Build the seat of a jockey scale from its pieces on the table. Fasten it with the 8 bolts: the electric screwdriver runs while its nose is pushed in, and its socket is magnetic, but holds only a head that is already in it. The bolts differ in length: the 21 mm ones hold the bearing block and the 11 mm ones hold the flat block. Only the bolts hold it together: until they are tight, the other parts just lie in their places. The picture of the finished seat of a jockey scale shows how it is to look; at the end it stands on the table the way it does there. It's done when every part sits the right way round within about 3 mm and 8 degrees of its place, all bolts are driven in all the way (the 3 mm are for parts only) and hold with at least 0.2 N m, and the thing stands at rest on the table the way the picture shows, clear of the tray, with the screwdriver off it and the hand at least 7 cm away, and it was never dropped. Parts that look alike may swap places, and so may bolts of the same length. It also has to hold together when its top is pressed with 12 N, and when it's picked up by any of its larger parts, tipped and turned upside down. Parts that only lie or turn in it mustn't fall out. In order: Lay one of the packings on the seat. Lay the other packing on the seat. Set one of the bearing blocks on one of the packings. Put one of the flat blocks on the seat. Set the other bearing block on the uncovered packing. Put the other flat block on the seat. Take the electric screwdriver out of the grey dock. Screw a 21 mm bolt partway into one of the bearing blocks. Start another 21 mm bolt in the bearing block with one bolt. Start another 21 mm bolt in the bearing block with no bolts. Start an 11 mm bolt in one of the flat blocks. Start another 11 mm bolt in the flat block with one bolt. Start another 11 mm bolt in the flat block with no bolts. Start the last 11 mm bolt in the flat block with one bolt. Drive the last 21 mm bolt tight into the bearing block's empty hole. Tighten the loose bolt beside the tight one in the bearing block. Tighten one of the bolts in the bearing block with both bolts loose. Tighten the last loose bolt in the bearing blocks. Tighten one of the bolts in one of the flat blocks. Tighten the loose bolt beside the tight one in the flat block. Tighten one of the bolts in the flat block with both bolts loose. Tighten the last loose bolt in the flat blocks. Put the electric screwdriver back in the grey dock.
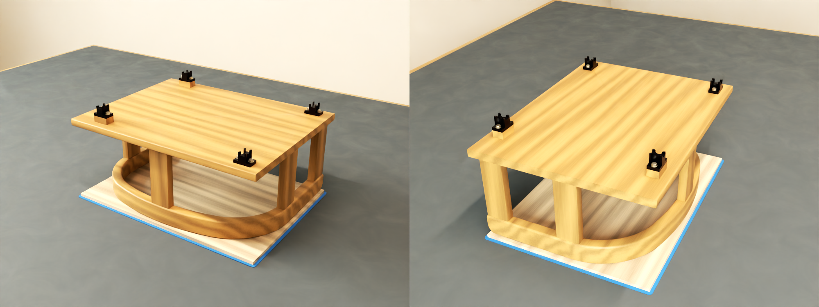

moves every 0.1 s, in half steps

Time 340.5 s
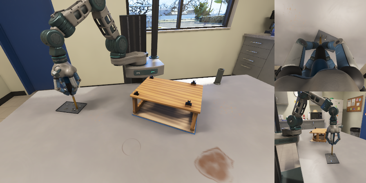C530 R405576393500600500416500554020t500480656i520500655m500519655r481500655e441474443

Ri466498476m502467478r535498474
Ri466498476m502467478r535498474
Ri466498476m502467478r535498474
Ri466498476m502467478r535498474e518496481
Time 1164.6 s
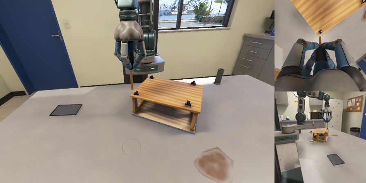C530 R489537376499600497471497404016t500482654i517500655m500518655r483500655e508459447

R511508518t501520488i469497478m504468477r529497479
R511510516t501520488i469497478m504468477r529497479
R505510509t501520488i469497478m504468477r529497479
R501510502t501520488i469497478m504468477r529497480
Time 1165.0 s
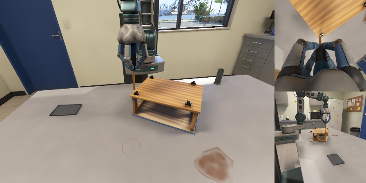C530 R491540379499600497471497404016t500482654i517500655m500518655r483500655e509459449

R500510500t501520488i469497478m504468477r529497480
R502508499t501520488i469497478m504468477r529497479
R502504499t501520488i469497478m504468477r529497479
R504502499t501520488i469497478m504468477r529497479
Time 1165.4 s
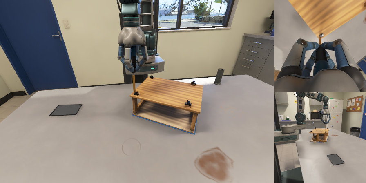C530 R491542379499600497471497404016t500482654i517500655m500518655r483500655e509459449

R504502499t501520488i469497478m504468477r529497480
Rt501520488i469497478m504468477r529497480
Rt501520488i469497478m504468477r529497479
Rt501520488i469497478m504468477r529497479
Rt501520488i469497478m504468477r529497479
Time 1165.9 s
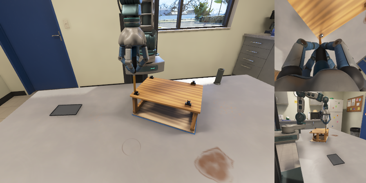C530 R491542379499600497471497404016t500482654i517500655m500518655r483500655e509459448

Rt501520488i469497478m504468477r529497479
Rt501520488i469497478m504468477r529497479
R500500500t501520488i469497478m504468477r529497479
R499502498t501520488i469497478m504468477r529497479
R500504500t501520488i469497478m504468477r529497479
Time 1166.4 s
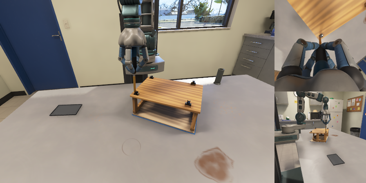C530 R491543378499600497471497404016t500482654i517500655m500518655r483500655e509459448

R500504500t501520488i469497478m504468477r529497479
R500504500t501520488i469497478m504468477r529497479
R502506499t501520488i469497478m504468477r529497479
R500506500t501520488i469497478m504468477r529497479
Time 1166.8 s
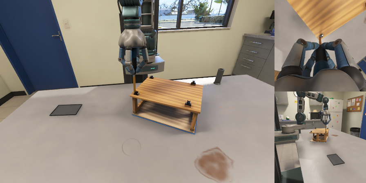C530 R491544379498600497470497405016t500482654i517500655m500518655r483500655e509459448

R500508500t501520488i469497478m504468477r529497479
R500508500t501520488i469497478m504468477r529497479
Rt501520488i469497478m504468477r529497479
Rt501520488i469497478m504468477r529497479
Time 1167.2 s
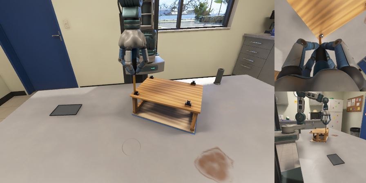C530 R491544379498600497471497404016t500482654i517500655m500518655r483500655e509459448

Rt501520488i469497478m504468477r529497479
Rt501520488i469497478m504468477r529497479
Rt501520488i469497478m504468477r529497479
Rt501520488i469497478m504468477r529497479
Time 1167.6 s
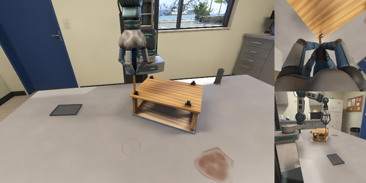C530 R491544379498600497471497404016t500482654i517500655m500518655r483500655e509459448

Rt501520488i469497478m504468477r529497479
R500506500t501520488i469497478m504468477r529497479
R500508500t501520488i469497478m504468477r529497479
Rt501520488i469497478m504468477r529497479
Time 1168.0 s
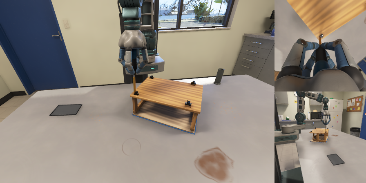C530 R491545379498600497471497404016t500482654i517500655m500518655r483500655e509459448

Rt501520488i469497478m504468477r529497479
R500508500t501520488i469497478m504468477r529497479
Rt501520488i469497478m504468477r529497479
Rt501520488i469497478m504468477r529497479
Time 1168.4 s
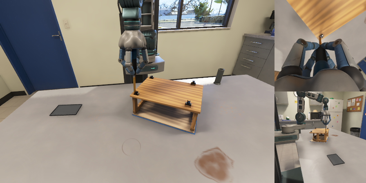C530 R491545379499600497471497404016t500482654i517500655m500518655r483500655e509459447

Rt501520488i469497478m504468477r529497479
Rt501520488i469497478m504468477r529497479
Rt501520488i469497478m504468477r529497479
Rt501520488i469497478m504468477r529497479
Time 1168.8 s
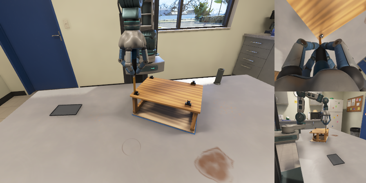C530 R491545379499600497471497404016t500482654i517500655m500518655r483500655e509459447

Rt501520488i469497478m504468477r529497479
Rt501520488i469497478m504468477r529497479
Rt501520488i469497478m504468477r529497479
Rt501520488i469497478m504468477r529497479
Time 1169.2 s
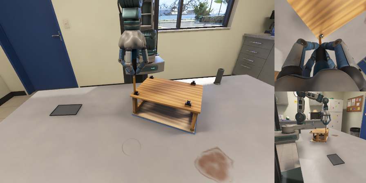C530 R491545379499600497471497404016t500482654i517500655m500518655r483500655e509459447

Rt501520488i469497478m504468477r529497479
R502508499t501520488i469497478m504468477r529497479
Rt501520488i469497478m504468477r529497479
Rt501520488i469497478m504468477r530497479
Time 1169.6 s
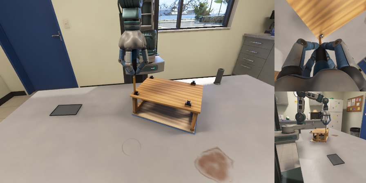C530 R491545379498600497471497405016t500482654i517500655m500518655r483500655e509459447

R500506500t501520488i469497478m504468477r530497479
Rt501520488i469497478m504468477r530497479
Rt501520488i469497478m504468477r529497479
Rt501520488i469497478m504468477r529497479
R500502500t501520488i469497478m504468477r529497479
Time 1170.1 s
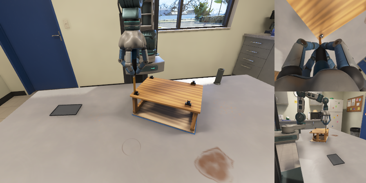C530 R491545379499600497471497404016t500482654i517500655m500518655r483500655e509459447

R500498500t501520488i469497478m504468477r530497479
R500494500t501520488i469497478m504468477r530497479
R500488500t501520488i469497478m504468477r530497479
R500478500t501520488i469497478m504468477r530497479
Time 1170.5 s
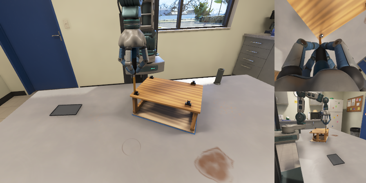C530 R491543378499600497471497404016t500482654i517500655m500518655r483500655e509459448

R500468500t501520488i469497478m504468477r530497479
R507474496t501520488i469497478m504468477r530497479
R518486491t501520488i469497478m504468477r530497479
R522494488t501520488i469497478m504468477r530497479
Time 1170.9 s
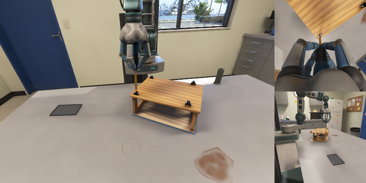C530 R494539377499600497471497405016t500482654i517500655m500518655r483500655e509459448

R518498491t501520488i469497478m504468477r530497479
R511500495t501520488i469497478m504468477r530497479
Rt501520488i469497478m504468477r530497479
R500498500t501520488i469497478m504468477r530497479
Rt501520488i469497478m504468477r530497479
Rt501520488i469497478m504468477r530497479
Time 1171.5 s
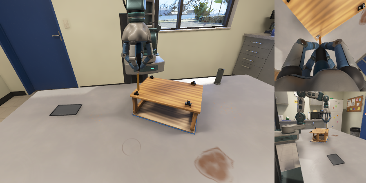C530 R496539376499600497471497404016t500482654i517500655m500518655r483500655e510459447

Rt501520488i469497478m504468477r530497479
R501504502t501520488i469497478m504468477r530497479
R501508502t501520488i469497478m504468477r530497479
R498510501t501520488i469497478m504468477r530497479
R498510501t501520488i469497478m504468477r530497479
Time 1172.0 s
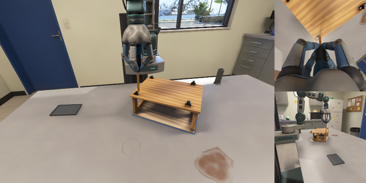C530 R496540376499600497471497404016t500482654i517500655m500518655r483500655e510459447

R498508501t501520488i469497478m504468477r530497479
R497504503t501520488i469497478m504468477r530497479
R495502504t501520488i469497478m504468477r530497479
Rt501520488i469497478m504468477r530497479
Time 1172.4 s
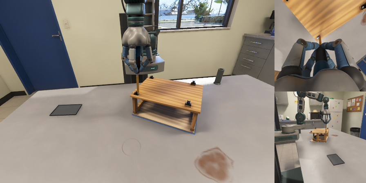C530 R495542377499600497471497404016t500482654i517500655m500518655r483500655e510459447

Rt501520488i469497478m504468477r530497479
Rt501520488i469497478m504468477r530497479
Rt501520488i469497478m504468477r530497479
Rt501520488i469497478m504468477r530497479
Rt501520488i469497478m504468477r530497479
Rt501520488i469497478m504468477r530497479
R501498498t501520488i469497478m504468477r530497479
R501500498t501520488i469497478m504468477r530497479
R502504499t501520488i469497478m504468477r530497479
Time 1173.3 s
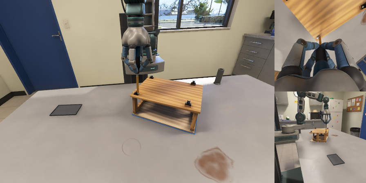C530 R495542376499600497471497404016t500482654i517500655m500518655r483500655e510459447

R501504502t501520488i469497478m504468477r530497479
R500504500t501520488i469497478m504468477r530497479
R500506500t501520488i469497478m504468477r530497479
R500508500t501520488i469497478m504468477r530497479e508502498
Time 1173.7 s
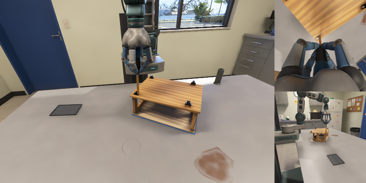C530 R495543376499600497471497404016t500482654i517500655m500518655r483500655e510459447

R500510500t501520488i469497478m504468477r530497479
R500510500t501520488i469497478m504468477r530497479
R500510500t501520488i469497478m504468477r530497479
Rt501520488i469497478m504468477r530497479
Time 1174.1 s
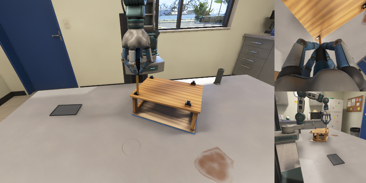C530 R495544376499600497470497405016t500482654i517500655m500518655r483500655e511460446

Rt501520488i469497478m504468477r530497479
Rt501520488i469497478m504468477r530497479
Rt501520488i469497478m504468477r530497479
Rt501520488i469497478m504468477r530497479
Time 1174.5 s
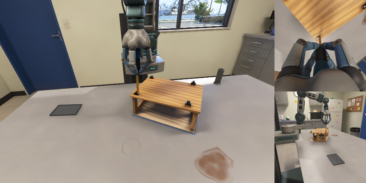C530 R495544377499600498471497404016t500482654i517500655m500518655r483500655e511460446

Rt501520488i469497478m504469477r530497479
Rt501520488i469497478m504468477r530497479
R502506501t501520488i469497478m504468477r530497479
Rt501520488i469497478m504468477r530497479
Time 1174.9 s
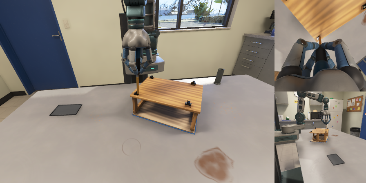C530 R495544377498600497471497404016t500482654i517500655m500518655r483500655e511460446

Rt501520488i469497478m504468477r530497479
R501504502t501520488i469497478m504468477r530497479
Rt501520488i469497478m504468477r530497479
R498504501t501520488i469497478m504468477r530497479
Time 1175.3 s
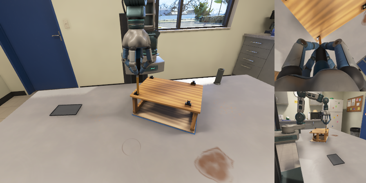C530 R495544377498600497471497404016t500482654i517500655m500518655r483500655e511460447

Rt501520488i469497478m504468477r530497479
R499506498t501520488i469497478m504468477r530497479
Rt501520488i469497478m504468477r530497479
Rt501520488i469497478m504468477r530497479
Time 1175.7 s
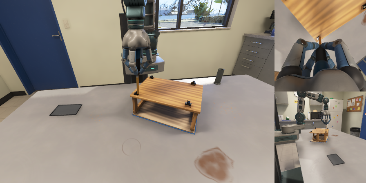C530 R495544377499600497471497404016t500482654i517500655m500518655r483500655e511460446

R500504500t501520488i469497478m504468477r530497479
Rt501520488i469497478m504468477r530497479
Rt501520488i469497478m504468477r530497479
Rt501520488i469497478m504468477r530497479
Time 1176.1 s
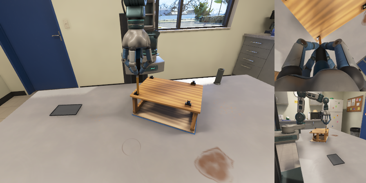C530 R495544377499600497471497404016t500482654i517500655m500518655r483500655e511460446

Rt501520488i469497478m504468477r530497479
Rt501520488i469497478m504468477r530497479
Rt501520488i469497478m504468477r530497479
Rt501520488i469497478m504468477r530497479
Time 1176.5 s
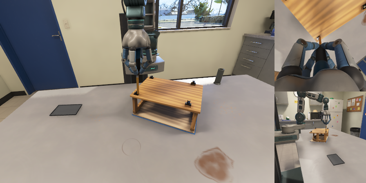C530 R495544377499600497471497404016t500482654i517500655m500518655r483500655e511460446

R500506500t501520488i469497478m504468477r530497479
R502508499t501520488i469497478m504468477r530497479
Rt501520488i469497478m504468477r530497479
R500508500t501520488i469497478m504468477r530497479
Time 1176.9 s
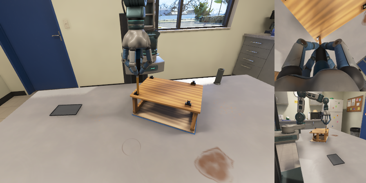C530 R495544377498600497470497405016t500482654i517500655m500518655r483500655e511460446

Rt501520488i469497478m504468477r530497479
Rt501520488i469497478m504468477r530497479
Rt501520488i469497478m504468477r530497479
Rt501520488i469497478m504468477r530497479
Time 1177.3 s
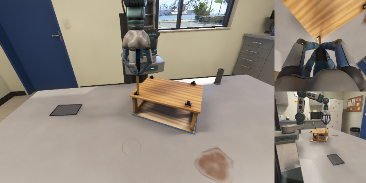C530 R495545377498600497471497404016t500482654i517500655m500518655r483500655e511460446

Rt501520488i469497478m504468477r530497479
Rt501520488i469497478m504468477r530497479
Rt501520488i469497478m504468477r530497479
Rt501520488i469497478m504468477r530497479
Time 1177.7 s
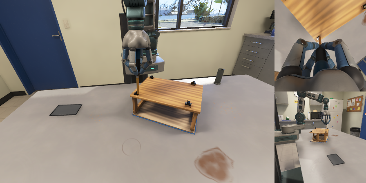C530 R495545377499600497471497404016t500482654i517500655m500518655r483500655e511460446

Rt501520488i469497478m504468477r530497479
Rt501520488i469497478m504468477r530497479
Rt501520488i469497478m504468477r530497479
Rt501520488i469497478m504468477r530497479
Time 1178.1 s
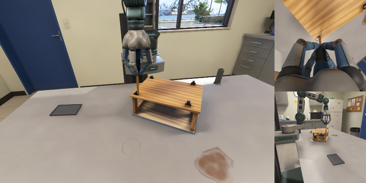C530 R495545377499600497471497404016t500482654i517500655m500518655r483500655e511460446

R500508500t501520488i469497478m504468477r530497479
Rt501520488i469497478m504468477r530497479
Rt501520488i469497478m504468477r530497479
Rt501520488i469497478m504468477r530497479
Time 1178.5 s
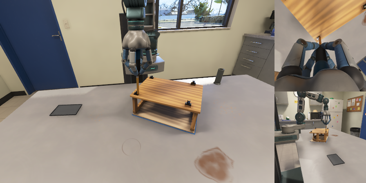C530 R495545377499600497471497404016t500482654i517500655m500518655r483500655e511460446

Rt501520488i469497478m504468477r530497479
Rt501520488i469497478m504468477r530497479
Rt501520488i469497478m504468477r530497479
Rt501520488i469497478m504468477r530497479
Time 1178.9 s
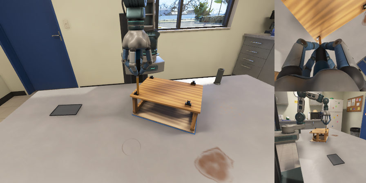C530 R495545377499600497471497404016t500482654i517500655m500518655r483500655e511460446

Rt501520488i469497478m504468477r530497479
Rt501520488i469497478m504468477r530497479
Rt501520488i469497478m504468477r530497479
Rt501520488i469497478m504468477r530497479
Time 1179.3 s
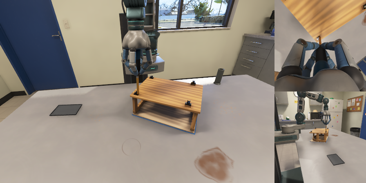C530 R495545377499600497471497404016t500482654i517500655m500518655r483500655e511460446

Rt501520488i469497478m504468477r530497479
R500504500t501520488i469497478m504468477r530497479
R500500500t501520488i469497478m504468477r530497479
R500494500t501520488i469497478m504468477r530497479
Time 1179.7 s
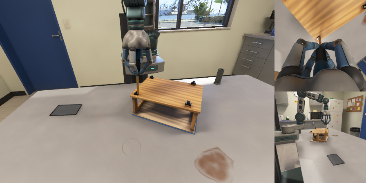C530 R495544377499600497471497404016t500482654i517500655m500518655r483500655e511460446

R500490500t501520488i469497478m504468477r530497479
R500482500t501520488i469497478m504468477r530497479
R502472499t501520488i469497478m504468477r530497479
R502474499t501520488i469497478m504468477r530497479
